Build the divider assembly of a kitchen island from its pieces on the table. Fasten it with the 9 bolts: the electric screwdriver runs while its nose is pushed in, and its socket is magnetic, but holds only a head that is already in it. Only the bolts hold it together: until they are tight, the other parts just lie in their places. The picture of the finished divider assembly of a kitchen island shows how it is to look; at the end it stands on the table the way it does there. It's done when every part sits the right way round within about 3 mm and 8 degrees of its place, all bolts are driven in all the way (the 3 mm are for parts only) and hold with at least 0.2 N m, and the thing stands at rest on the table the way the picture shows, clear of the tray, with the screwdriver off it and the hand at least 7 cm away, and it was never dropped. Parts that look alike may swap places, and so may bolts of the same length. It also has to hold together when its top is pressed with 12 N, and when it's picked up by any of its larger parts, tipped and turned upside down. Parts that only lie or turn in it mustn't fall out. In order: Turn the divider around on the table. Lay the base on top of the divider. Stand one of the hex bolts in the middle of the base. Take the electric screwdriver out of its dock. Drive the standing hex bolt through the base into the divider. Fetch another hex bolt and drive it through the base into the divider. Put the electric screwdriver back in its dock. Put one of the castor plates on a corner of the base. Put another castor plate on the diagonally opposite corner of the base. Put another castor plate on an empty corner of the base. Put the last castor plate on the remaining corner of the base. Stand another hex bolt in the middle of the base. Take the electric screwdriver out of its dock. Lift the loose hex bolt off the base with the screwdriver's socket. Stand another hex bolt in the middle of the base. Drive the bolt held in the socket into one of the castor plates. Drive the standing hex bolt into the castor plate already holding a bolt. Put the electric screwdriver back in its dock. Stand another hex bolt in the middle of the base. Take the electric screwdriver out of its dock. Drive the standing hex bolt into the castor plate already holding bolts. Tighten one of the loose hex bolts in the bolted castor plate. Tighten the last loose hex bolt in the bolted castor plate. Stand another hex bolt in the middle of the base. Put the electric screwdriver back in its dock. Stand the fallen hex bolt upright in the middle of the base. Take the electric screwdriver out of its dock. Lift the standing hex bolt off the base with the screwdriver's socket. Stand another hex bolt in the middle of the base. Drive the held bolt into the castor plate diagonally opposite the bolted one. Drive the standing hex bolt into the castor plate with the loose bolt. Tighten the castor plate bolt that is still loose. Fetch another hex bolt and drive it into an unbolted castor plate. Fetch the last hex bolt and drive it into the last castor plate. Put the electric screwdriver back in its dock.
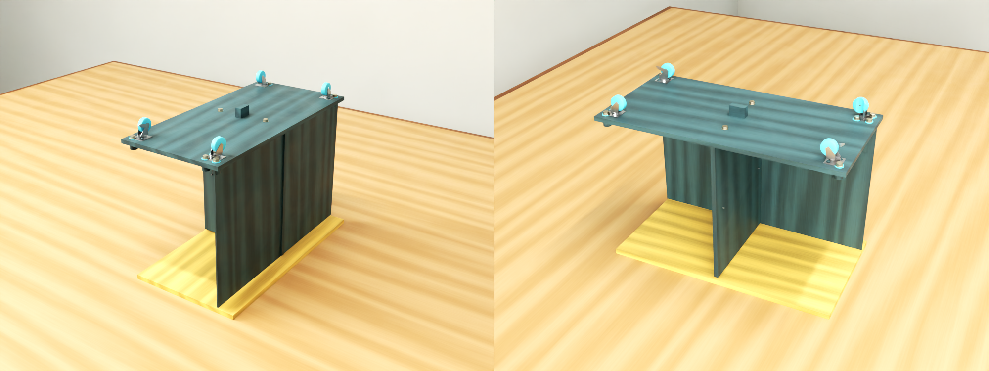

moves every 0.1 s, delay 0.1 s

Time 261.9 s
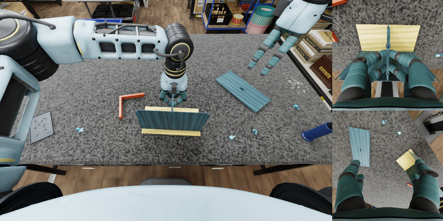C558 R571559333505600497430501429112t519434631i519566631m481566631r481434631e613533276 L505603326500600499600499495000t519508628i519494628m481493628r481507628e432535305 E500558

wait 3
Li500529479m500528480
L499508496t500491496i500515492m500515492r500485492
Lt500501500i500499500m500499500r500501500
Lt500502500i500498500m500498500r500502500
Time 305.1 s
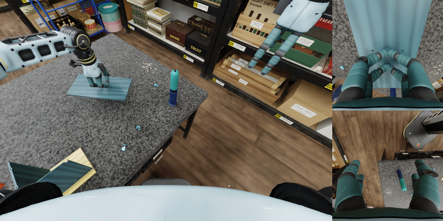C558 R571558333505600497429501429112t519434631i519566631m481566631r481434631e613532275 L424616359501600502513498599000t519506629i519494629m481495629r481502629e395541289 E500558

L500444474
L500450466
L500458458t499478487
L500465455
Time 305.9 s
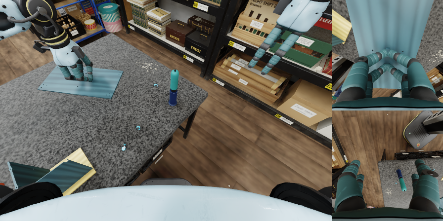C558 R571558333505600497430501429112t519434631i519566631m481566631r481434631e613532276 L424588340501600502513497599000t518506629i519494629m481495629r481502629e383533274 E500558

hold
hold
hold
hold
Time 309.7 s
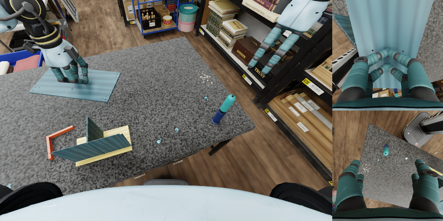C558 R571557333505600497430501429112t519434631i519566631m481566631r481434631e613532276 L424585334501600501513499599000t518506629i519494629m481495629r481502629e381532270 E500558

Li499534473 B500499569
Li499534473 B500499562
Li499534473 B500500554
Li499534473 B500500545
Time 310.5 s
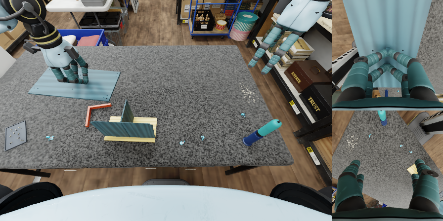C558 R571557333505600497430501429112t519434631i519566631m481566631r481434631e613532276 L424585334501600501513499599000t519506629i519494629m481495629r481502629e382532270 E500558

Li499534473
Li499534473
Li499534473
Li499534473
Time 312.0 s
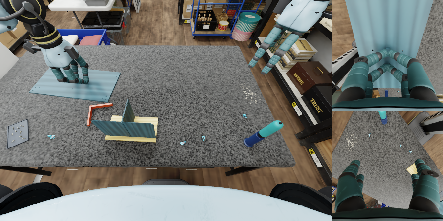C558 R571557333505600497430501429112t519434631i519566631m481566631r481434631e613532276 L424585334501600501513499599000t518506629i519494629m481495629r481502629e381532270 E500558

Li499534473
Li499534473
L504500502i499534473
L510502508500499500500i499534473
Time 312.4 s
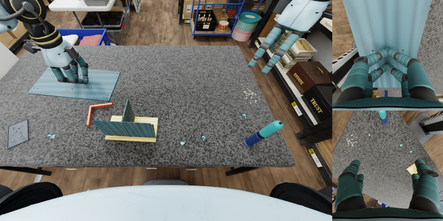C558 R571557333505600497430501429112t519434631i519566631m481566631r481434631e613532276 L424585334501600501513499599000t519506629i519494629m481495629r481502629e381532270 E500558

L519504517i499534473
L528506525500498500500i499534473
L535507532500497500500i499534473
L542508538500497500500i499534473
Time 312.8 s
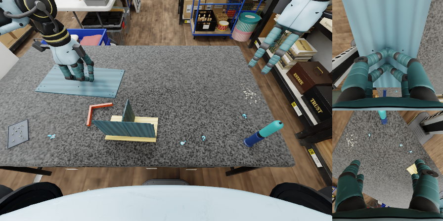C558 R571557334505600497430502429112t519434631i519566631m481566631r481434631e613532276 L429586339501600501512499599000t519506629i519494629m481495629r481502629e385531276 E500558

L544511540500496500500i499534473
L545516541500496500500i499534473
L542523537i499534473
L537531532501498499500i499534473
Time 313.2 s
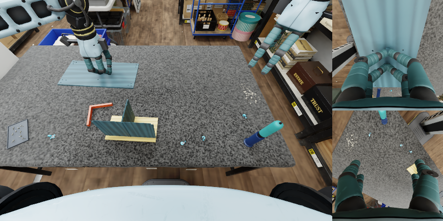C558 R571557333505600497430502429112t519434631i519566631m481566631r481434631e613532275 L442590351501600499508501600000t519506629i519494629m481495629r481502629e398530289 E500558

L531539526501499499500i499534473
L525546521i499534473
L520548518i499534473
L516546515
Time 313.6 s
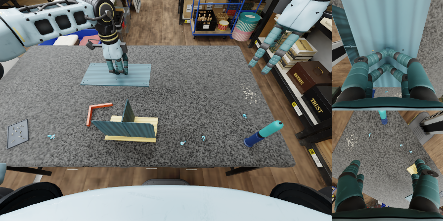C558 R571557333505600497430501429112t519434631i519566631m481566631r481434631e613532275 L453601361501600499506501600000t519506629i519494629m481495629r481502629e410535298 E500558

L513539512
L510530509t499479488
L507520506
hold
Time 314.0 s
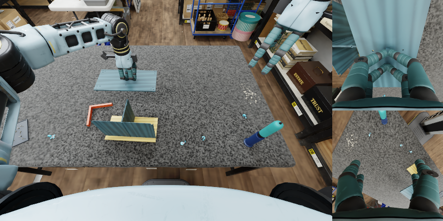C558 R571557333505600497430501429112t519434631i519566631m481566631r481434631e613532275 L457614366502600499506501600000t519506629i519494629m481495629r481502629e417542302 E500558

Lt500478487
hold
hold
hold
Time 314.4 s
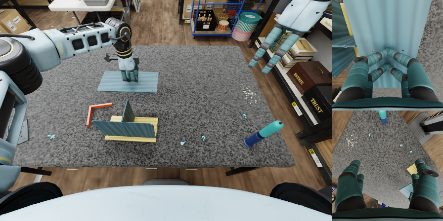C558 R571557333505600497430501429112t519434631i519566631m481566631r481434631e613532275 L459617367502600500506500600000t519506629i519494629m481495629r481502629e418544303 E500558

hold
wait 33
Lt499479487
Li501534472
hold
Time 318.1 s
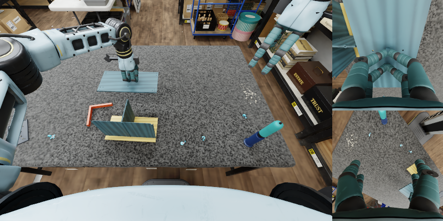C558 R571557333505600497430501429112t519434631i519566631m481566631r481434631e613532275 L459617367502600500506500600000t519506629i519494629m481495629r481502629e418544303 E500558

hold
hold
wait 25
L500499497
L499500488e495495498
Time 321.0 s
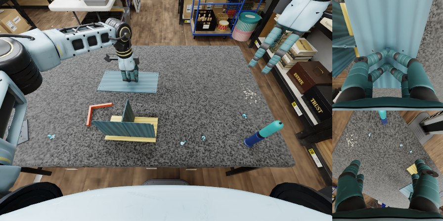C558 R571557333505600497430501429112t519434631i519566631m481566631r481434631e613532275 L459617367502600500506500600000t518507629i519494629m481495629r481502629e418544303 E500558

L498500478
L497500467
L497501459499501499500
L497501453
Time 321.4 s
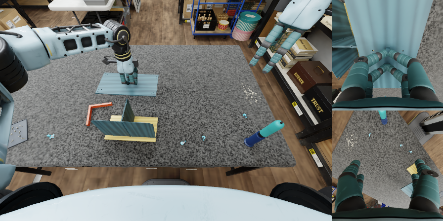C558 R571556333505600497430501429112t519434631i519566631m481566631r481434631e613532275 L458616360501600500506500600000t518507629i519494629m481495629r481502629e414540301 E500558

L498502450498502499500
L498501449
L498501449
L498501452498501499500
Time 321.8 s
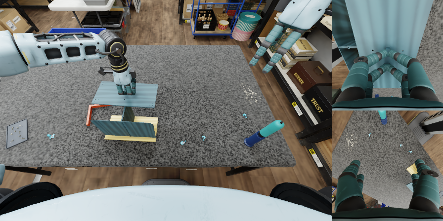C558 R571556333505600497430501429112t519434631i519566631m481566631r481434631e613532276 L458617345502600500508500600000t518507629i519494629m481495629r481502629e405538296 E500558

L497501457
L497502466
L497505476498501500500
L498508487
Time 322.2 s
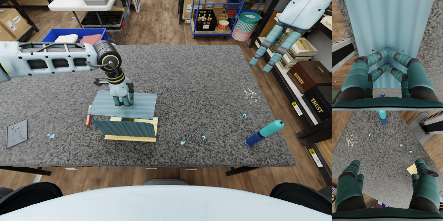C558 R571556333505600497430501429112t519434631i519566631m481566631r481434631e613532276 L457618333503600499509501600000t518507629i519494629m481495629r481502629e397537291 E500558

L499511493t501479487
Li499534472
Li499534472
Li499534473
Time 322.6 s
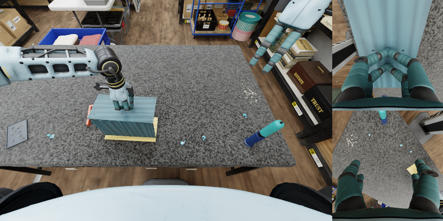C558 R571556333505600497430501429112t519434631i519566631m481566631r481434631e613532276 L457621330503600497509503600000t519507629i519494629m481495629r481502629e396538290 E500558

Li499534473
Li499534472
Li499534472
Li499534472
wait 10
L500500499501499500500
L500502499502498501500
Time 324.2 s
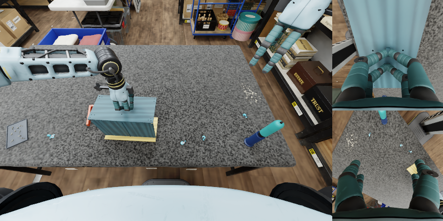C558 R571556333505600497430501429112t519434631i519566631m481566631r481434631e613532276 L457621330503600497509503600000t519507629i519494629m481495629r481502629e396538290 E500558

L500503499
L500502499502498501500
L500501499
hold
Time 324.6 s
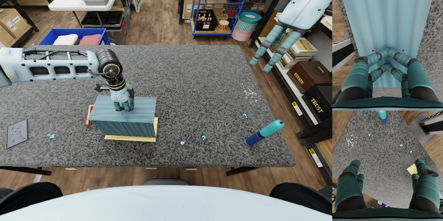C558 R571556333505600497430501429112t519434631i519566631m481566631r481434631e613532276 L457622330502600499507501600000t519507629i519494629m481495629r481502629e397539290 E500558

hold
hold
hold
hold
hold
L500501499
hold
Lt499479488
Li500534473
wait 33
Lt500478487i499534473
Li499534473
Li499534473
Li499534473
Li499534473
Li499534473
Li499534473
Li499534473
Li499534473
Li499534473
Li499534473
Li499534473
Li499534473
Li499534473
Li499534473
Li499534473
Li499534473
Li499534473
Li499534473
Li499534473
Li499534473
L500500499i499534473
L501500499i499534473
L503500499i499534473
L504500498i499534473
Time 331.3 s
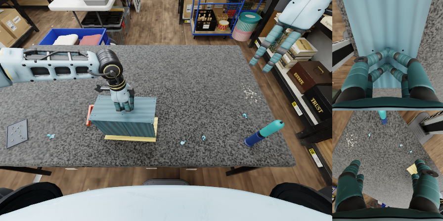C558 R571556333505600497430501429112t519434631i519566631m481566631r481434631e613532276 L457622331502600500507500600000t519507629i519494629m481495629r481502629e397539291 E500558

L502500498i499534473
L498500498i499534473
L495500499i499534473
L494500499i499534473
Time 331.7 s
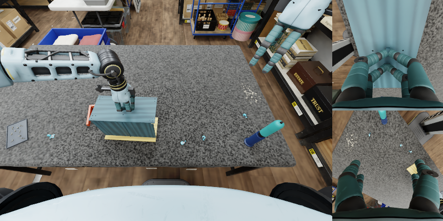C558 R571556333505600497430501429112t519434631i519566631m481566631r481434631e613532276 L458622330502600500507500600000t519507629i519494629m481495629r481502629e397539291 E500558

L497500499i499534473
L501500498i499534473
L504500498i499534473
L505500498i499534473
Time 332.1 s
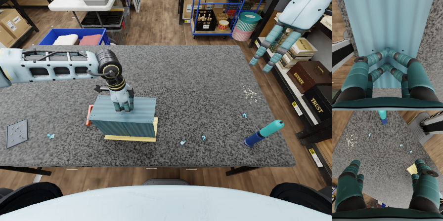C558 R571556333505600497430501429112t519434631i519566631m481566631r481434631e613532276 L457622331502600500507500600000t519507629i519494629m481495629r481502629e396539290 E500558

L502500499i499534473
L498500499i499534473
L495500499i499534473
L494500498i499534473
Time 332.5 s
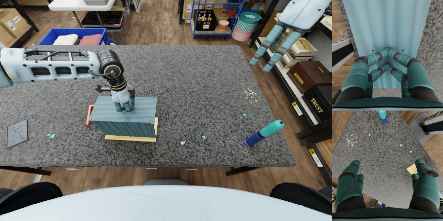C558 R571556333505600497430501429112t519434631i519566631m481566631r481434631e613532276 L458622330502600500507500600000t519507629i519494629m481495629r481502629e397539291 E500558

L497500498i499534473
L501500498i499534473
L504500498i499534473
L505500498i499534473
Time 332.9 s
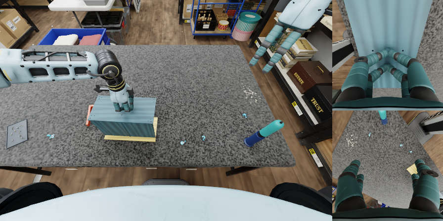C558 R571556333505600497430501429112t519434631i519566631m481566631r481434631e612532276 L457622330502600500507500600000t518507629i519494629m481495629r481502629e396539290 E500558

L502500498i499534473
L499500499i499534473
L496500499i499534473
L495500499i499534473
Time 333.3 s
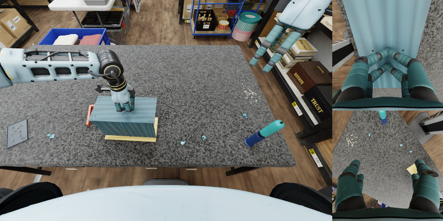C558 R571556333505600497430501429112t519434631i519566631m481566631r481434631e613532276 L458622330502600500507500600000t519507629i519494629m481495629r481502629e397539290 E500558

L497500499i499534473
L500500499i499534473
L501500499i499534473
Li499534473
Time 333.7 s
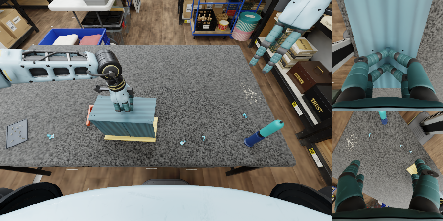C558 R571556333505600497430501429112t519434631i519566631m481566631r481434631e612532276 L457622330502600500507500600000t518507629i519494629m481495629r481502629e396539290 E500558

Li499534473
Li499534473
Li499534473
Li499534473
Li499534473
Li499534473
Li499534473
Li499534473
Li499534473
Li499534473
Li499534473
Li499534473
Li499534473
Li499534473
Li499534473
Li499534473
Li499534473
Li499534473
Li499534473
Li499534473
Li499534473
Li499534473
Li499534473
Li498534473
L501499498i498534473
L502499498i498534473
L503499498i498534473
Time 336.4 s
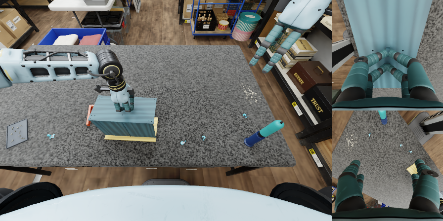C558 R571556333505600497430501429112t519434631i519566631m481566631r481434631e613532276 L457622330502600500507500600000t519507629i519494629m481495629r481502629e396539290 E500558

L504499498i498534473
L501500498i498534473
L497500499i498534473
L494499499i498534473
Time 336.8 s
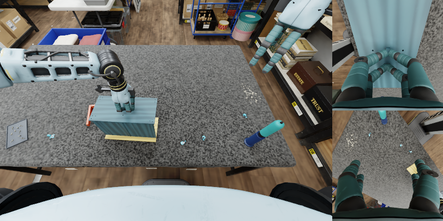C558 R571556333505600497430501429112t519434631i519566631m481566631r481434631e613532276 L458622330502600500507500600000t519507629i519494629m481495629r481502629e397539290 E500558

L493499499i498534473
L496499499i498534473
L501499498i498534473
L505499498i498534473
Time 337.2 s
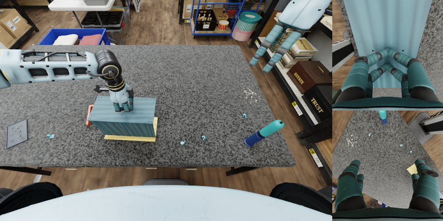C558 R571556333505600497430501429112t519434631i519566631m481566631r481434631e613532276 L456622330502600500507500600000t518507629i519494629m481495629r481502629e395539290 E500558

L506499498i498534473
L503499498i498534473
L498499498i498534473
L494499498i498534473
